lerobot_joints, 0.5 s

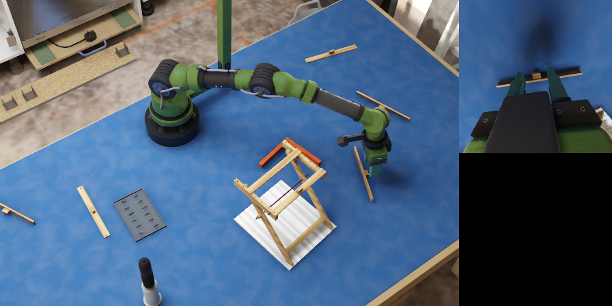R joints -33 64 10 43 -29 79 -48, 487 383 47, 6 11 -99, 91 -42 0, 43. Camera 1139 -574 1605, -48 33 -81, 57 82 0
{"j1.pos": -33.3, "j2.pos": 64.4, "j3.pos": 10.3, "j4.pos": 42.8, "j5.pos": -29.2, "j6.pos": 79.1, "j7.pos": -47.6, "grip.pos": 46}

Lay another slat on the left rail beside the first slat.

{"j1.pos": -32.2, "j2.pos": 63.5, "j3.pos": 10.8, "j4.pos": 48.5, "j5.pos": -27.8, "j6.pos": 73.3, "j7.pos": -45.5, "grip.pos": 46}
